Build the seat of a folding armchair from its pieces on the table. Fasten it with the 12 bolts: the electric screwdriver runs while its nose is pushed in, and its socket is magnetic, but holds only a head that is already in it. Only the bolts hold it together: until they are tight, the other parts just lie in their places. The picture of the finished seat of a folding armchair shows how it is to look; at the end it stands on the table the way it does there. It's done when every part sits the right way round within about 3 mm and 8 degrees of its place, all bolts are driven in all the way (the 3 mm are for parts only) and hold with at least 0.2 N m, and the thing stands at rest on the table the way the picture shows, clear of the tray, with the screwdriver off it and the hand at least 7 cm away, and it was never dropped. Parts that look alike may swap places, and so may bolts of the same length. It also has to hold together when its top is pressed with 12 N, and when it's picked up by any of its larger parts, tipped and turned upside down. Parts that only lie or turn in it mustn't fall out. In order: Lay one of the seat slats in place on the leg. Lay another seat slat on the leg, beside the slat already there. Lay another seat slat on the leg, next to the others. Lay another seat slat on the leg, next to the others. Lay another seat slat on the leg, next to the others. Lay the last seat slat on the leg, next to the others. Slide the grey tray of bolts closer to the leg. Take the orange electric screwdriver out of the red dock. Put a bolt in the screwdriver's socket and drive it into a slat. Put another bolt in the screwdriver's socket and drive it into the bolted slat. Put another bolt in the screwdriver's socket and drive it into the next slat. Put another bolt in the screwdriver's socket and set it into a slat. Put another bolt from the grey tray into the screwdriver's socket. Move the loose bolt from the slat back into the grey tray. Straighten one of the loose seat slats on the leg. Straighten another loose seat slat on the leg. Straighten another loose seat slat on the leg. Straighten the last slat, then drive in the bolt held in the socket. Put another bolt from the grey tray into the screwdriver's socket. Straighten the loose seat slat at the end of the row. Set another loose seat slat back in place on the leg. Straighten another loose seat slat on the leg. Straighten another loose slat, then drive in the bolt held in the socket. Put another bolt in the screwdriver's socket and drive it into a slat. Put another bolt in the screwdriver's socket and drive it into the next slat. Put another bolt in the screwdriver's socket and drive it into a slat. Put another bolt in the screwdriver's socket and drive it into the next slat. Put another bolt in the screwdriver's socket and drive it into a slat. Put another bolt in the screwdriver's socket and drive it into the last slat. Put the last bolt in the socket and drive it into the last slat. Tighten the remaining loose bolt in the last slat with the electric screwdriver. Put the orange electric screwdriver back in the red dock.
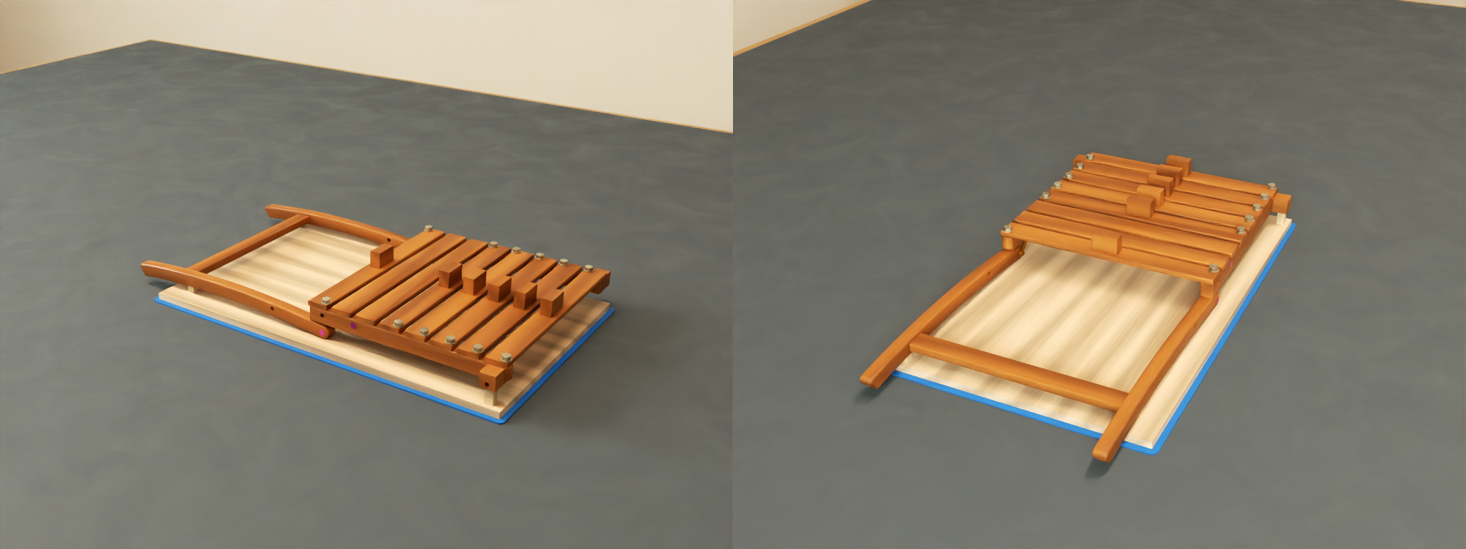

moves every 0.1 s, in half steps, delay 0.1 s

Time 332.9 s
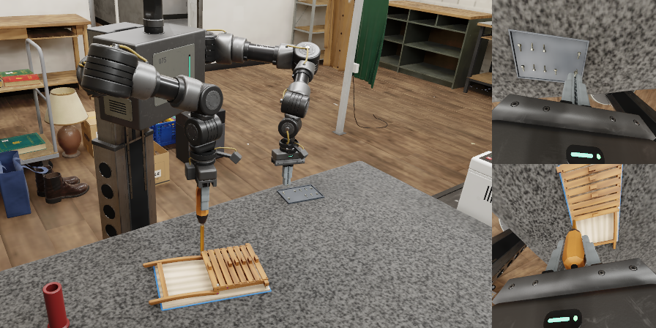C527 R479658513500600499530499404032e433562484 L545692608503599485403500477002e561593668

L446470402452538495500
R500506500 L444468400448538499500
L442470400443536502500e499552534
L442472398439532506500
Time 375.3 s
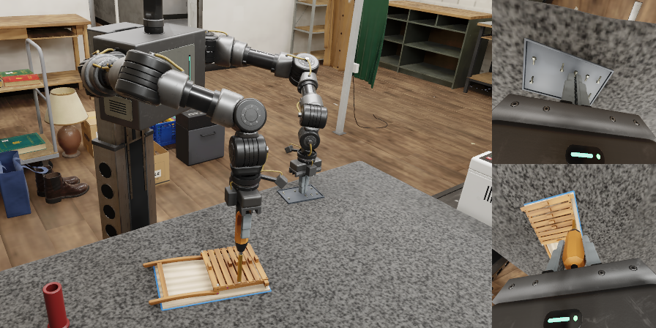C527 R506657482500600500529500404031e449566491 L563703617500600500587500549002e560603669

R496500500
R498500500
R500500500
hold
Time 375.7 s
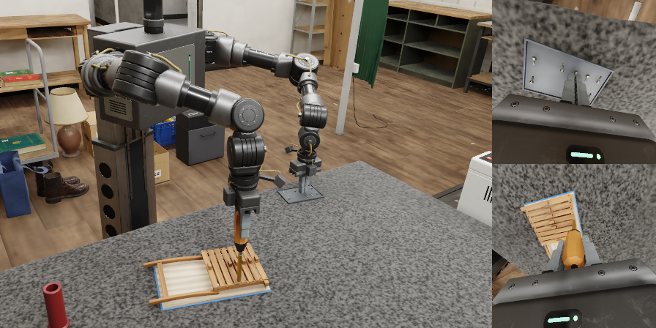C527 R505657482501600500529500404031e448567490 L563703617500600500587500549002e560603669

hold
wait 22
L498500500
R500506500 L500488500
R500512500 L500472500500502502500
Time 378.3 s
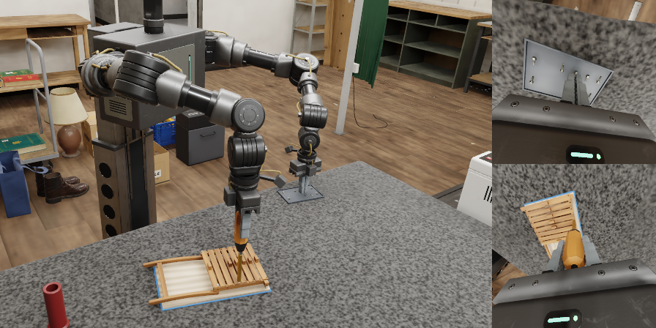C527 R506657482500600500529500404031e448567490 L563703617500600500587500549002e560603669

R500512500 L498458498500508502500
R500510502 L492458495504520502500
R498508500 L487470489508538503500e499466470
R496508500 L484482482510556503500
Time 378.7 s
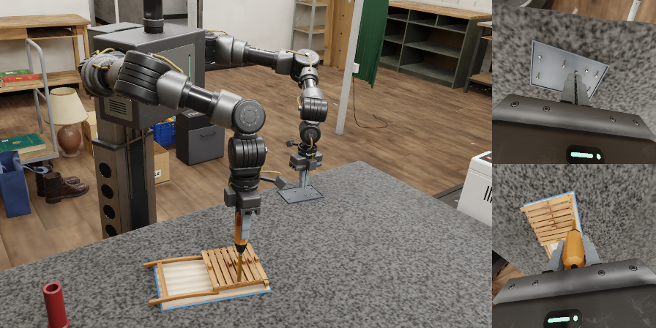C527 R506658483500600499529499404031e448567491 L562697616499600500590500544002e560599669

R496508498 L482488478512566503500
R498506498 L484488476512570501500
R500508500 L482492478514572499500
L484492478514572497500
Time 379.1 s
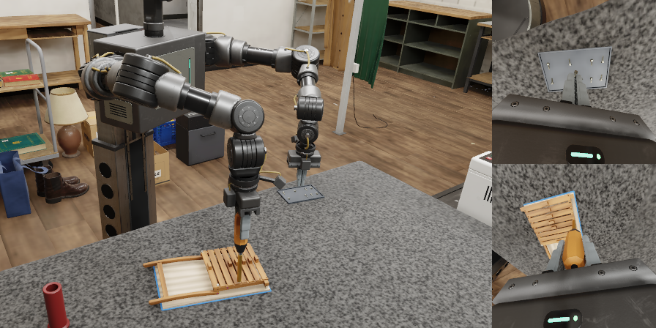C527 R505658482501600500529500404031e448568490 L559694612499600508600500502002e559594659

L486490478513572495500e480474442
L486490478511570495500
L484490476511572493500
R498506500 L484490476511572493500
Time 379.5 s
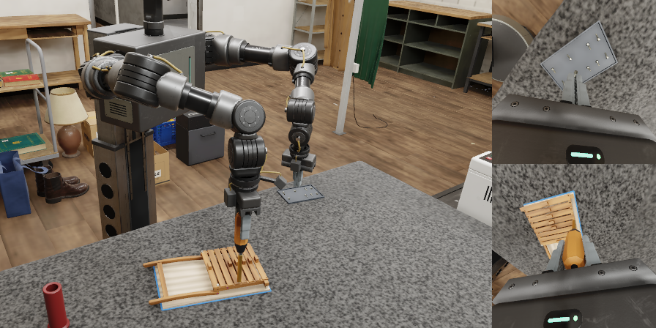C527 R506658482500600500529500404031e448568491 L556692608509598515586500448002e554589645

L484490476509570491500
L484490476509572491500
L483490474507572489500e480474464
L483490472505572488500
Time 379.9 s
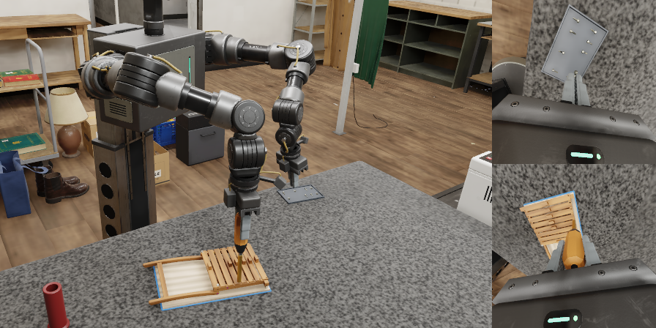C527 R506658482500600500529500404031e448568490 L552690603523596514550500413002e550585638

L485492472503570488500
L485492472501570488500e497494494
L485490472499572488500e504502504
L483490472499572488500
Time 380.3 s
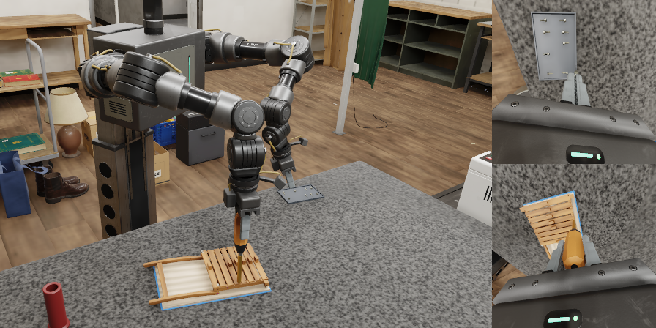C527 R505658482500600500529500404031e448567490 L549688597535594501503500400002e549582635

L481490470497572488500
R500504500 L479486468495570487500
L477488466493570487500e522512538
Re502506500 L478488462491570487500
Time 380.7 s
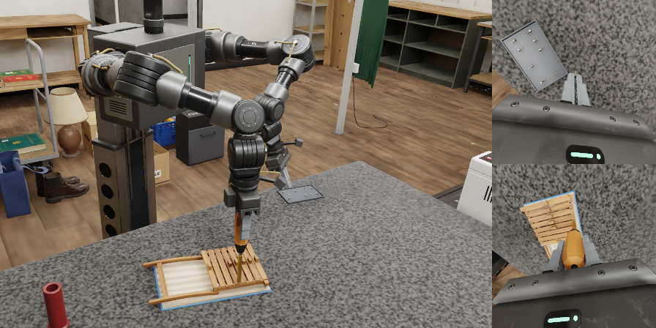C527 R506658482500600500529500404031e448567490 L545685591539590480454500411002e551582639

L476490459485570486500
L470492459481570486500
L464490454475568485500
L459494452471566485500
